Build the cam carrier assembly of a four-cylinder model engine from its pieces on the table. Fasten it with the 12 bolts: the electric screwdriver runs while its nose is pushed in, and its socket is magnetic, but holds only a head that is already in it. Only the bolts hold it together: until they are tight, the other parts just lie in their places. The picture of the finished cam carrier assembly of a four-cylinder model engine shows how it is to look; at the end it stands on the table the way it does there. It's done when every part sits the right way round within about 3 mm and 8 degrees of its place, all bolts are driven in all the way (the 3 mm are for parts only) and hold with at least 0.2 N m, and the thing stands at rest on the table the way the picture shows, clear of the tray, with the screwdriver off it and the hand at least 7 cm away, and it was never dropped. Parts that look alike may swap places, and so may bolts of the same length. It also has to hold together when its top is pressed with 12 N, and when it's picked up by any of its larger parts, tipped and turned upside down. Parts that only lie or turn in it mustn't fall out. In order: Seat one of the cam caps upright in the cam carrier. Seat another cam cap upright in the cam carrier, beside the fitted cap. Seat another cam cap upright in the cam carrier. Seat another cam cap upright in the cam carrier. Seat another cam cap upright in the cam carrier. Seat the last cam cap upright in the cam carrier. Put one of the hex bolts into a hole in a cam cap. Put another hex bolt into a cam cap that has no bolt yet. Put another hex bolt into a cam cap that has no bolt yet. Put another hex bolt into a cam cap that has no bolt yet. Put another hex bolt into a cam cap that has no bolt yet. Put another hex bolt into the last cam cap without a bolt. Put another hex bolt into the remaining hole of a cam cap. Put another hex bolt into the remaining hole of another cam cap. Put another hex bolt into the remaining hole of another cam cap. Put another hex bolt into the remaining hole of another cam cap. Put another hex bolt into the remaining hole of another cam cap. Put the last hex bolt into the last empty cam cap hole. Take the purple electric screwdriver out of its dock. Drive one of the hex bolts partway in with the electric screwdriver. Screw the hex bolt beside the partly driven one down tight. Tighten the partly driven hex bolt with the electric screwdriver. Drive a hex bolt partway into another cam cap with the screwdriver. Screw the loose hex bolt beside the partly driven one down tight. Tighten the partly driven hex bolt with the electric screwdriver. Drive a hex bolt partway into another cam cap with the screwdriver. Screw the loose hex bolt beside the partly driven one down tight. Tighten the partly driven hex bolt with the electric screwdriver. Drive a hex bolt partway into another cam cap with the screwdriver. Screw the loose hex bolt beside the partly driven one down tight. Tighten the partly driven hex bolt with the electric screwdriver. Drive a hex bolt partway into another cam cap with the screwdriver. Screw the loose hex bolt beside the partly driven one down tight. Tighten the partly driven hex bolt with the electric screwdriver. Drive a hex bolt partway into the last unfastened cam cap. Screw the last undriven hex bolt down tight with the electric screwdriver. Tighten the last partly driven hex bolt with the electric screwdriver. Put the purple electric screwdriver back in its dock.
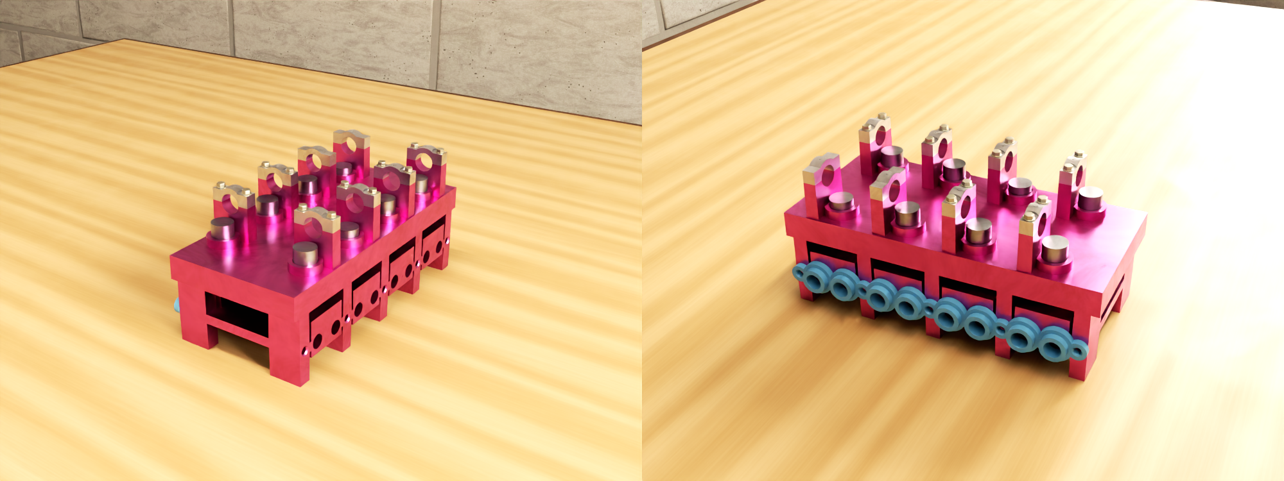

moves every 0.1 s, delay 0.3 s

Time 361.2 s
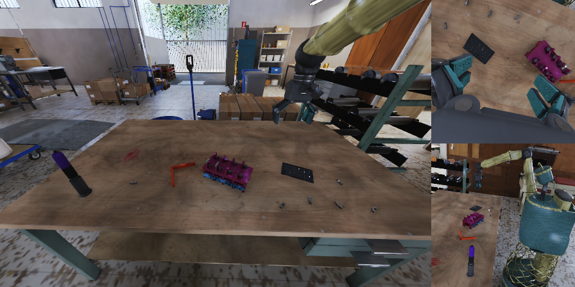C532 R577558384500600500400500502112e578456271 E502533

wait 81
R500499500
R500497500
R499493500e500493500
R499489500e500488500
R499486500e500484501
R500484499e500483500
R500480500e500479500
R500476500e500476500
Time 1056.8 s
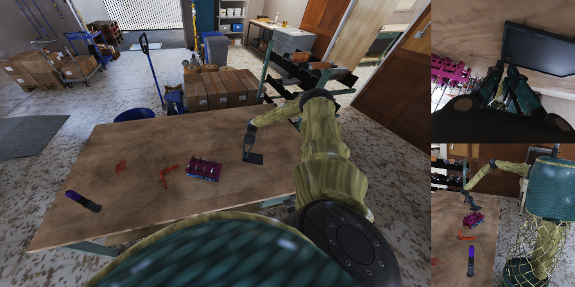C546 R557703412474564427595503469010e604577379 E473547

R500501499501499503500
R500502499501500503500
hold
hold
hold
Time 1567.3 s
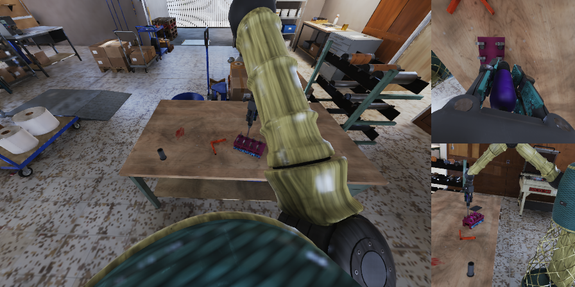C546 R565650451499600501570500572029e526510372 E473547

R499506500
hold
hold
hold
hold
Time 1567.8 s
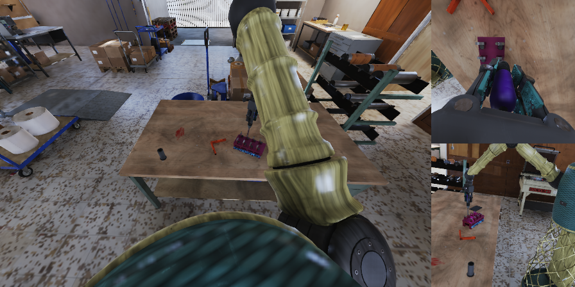C546 R564650451499600500570500572029e525510372 E473547

R500505499
hold
R500506500
hold
hold
hold
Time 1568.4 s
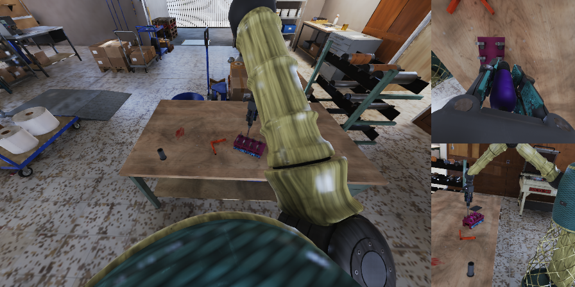C546 R565650451499600501570500572029e526510372 E473547

hold
hold
hold
Re509499501
hold
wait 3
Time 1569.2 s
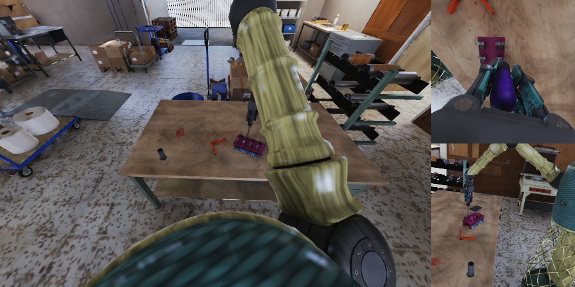C546 R565649451499600500570500572029e528509372 E473547

hold
hold
hold
hold
hold
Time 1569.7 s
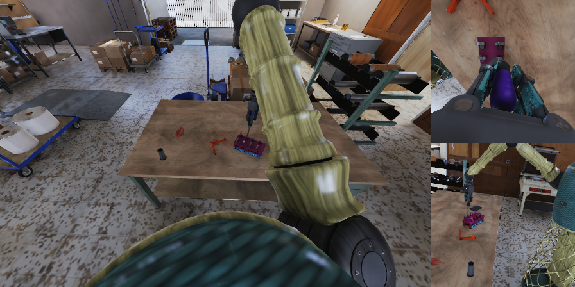C546 R565649451499600500570500572029e528509372 E473547

hold
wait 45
R499505499
R499504499
R499501500
R499497500500499501500
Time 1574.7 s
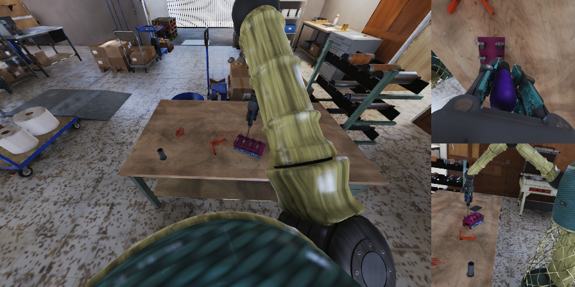C546 R565649451499600500570500572029e528509372 E473547

R497493500500497501500
R491491501500493501500
R485488503500489501500
R481488503501486501500
R482492502501486500500
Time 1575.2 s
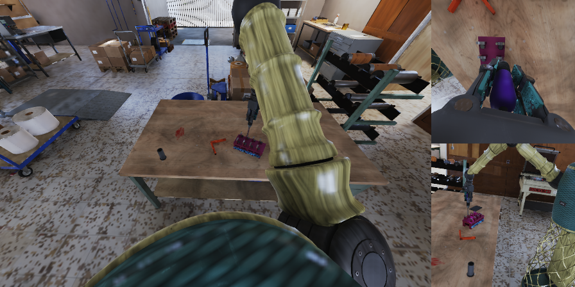C547 R563647451500600500566500575029e526508370 E473547

R485496503500489501500
R490498502500492501500
R495499501500495500500
R497498500
R498498499500500500500
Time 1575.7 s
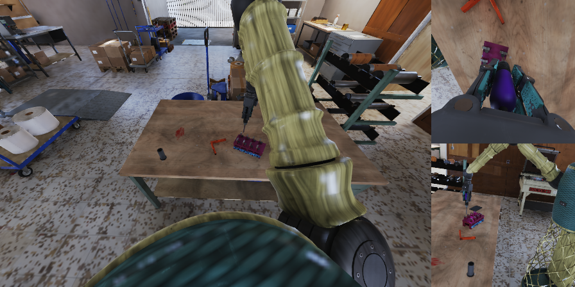C547 R555644453498600500547501588029e527505369 E473547

hold
hold
hold
hold
hold
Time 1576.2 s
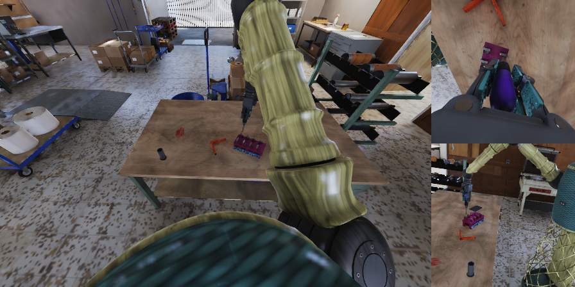C546 R555644453498600500547501588029e527505369 E473547

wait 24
R498499502
R496499506
R496500508500500499500
R497501507
R498501504
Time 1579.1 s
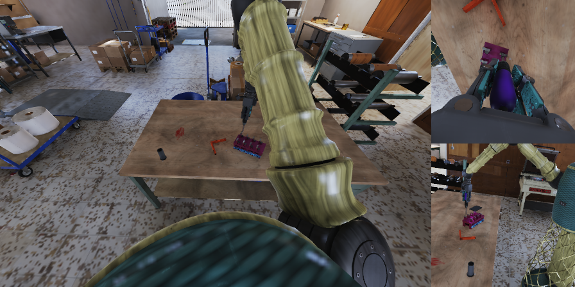C546 R554645454498600500547501588029e526506369 E473547

hold
R500499500
R500500500
hold
R499500499
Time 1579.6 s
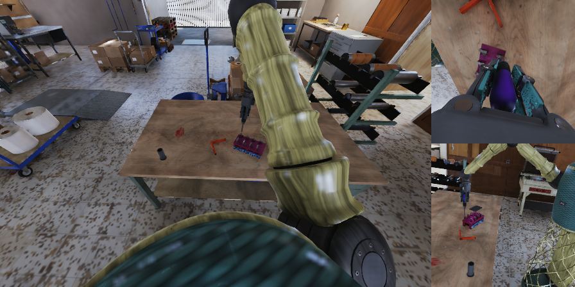C546 R553646456499600500547500588029e525508370 E473547

hold
R499499498
R499500499
hold
hold
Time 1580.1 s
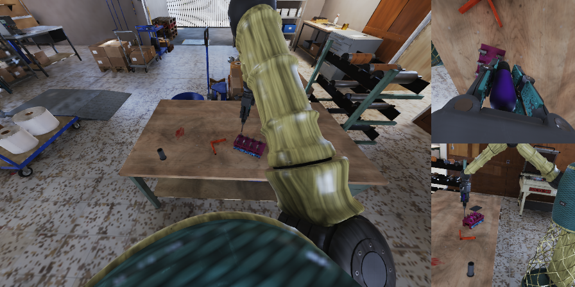C546 R553646457499600500547500588029e525509371 E473547

R500498499
R500499499
hold
hold
hold
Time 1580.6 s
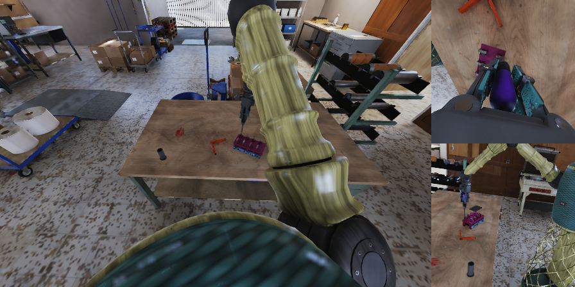C546 R553647457499600500547500588029e525509371 E473547

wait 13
R500500500
hold
hold
hold
hold
hold
hold
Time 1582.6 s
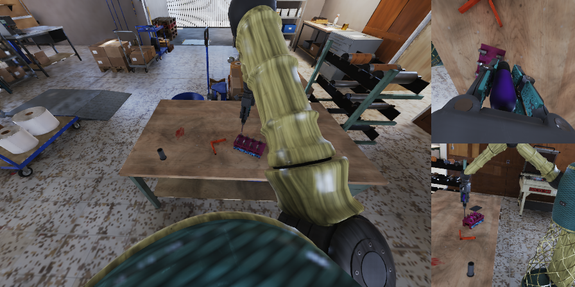C546 R553647457499600500547500588029e525509371 E473547

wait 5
R500501499
R500503499
hold
hold
R499503500
hold
R500503500
R500503499
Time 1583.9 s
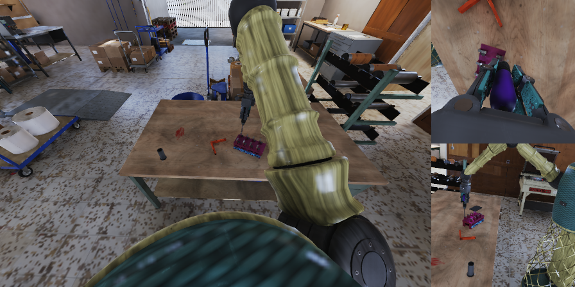C546 R553647457499600500547500588029e525510371 E473547

hold
R500503500
R500504500
hold
hold
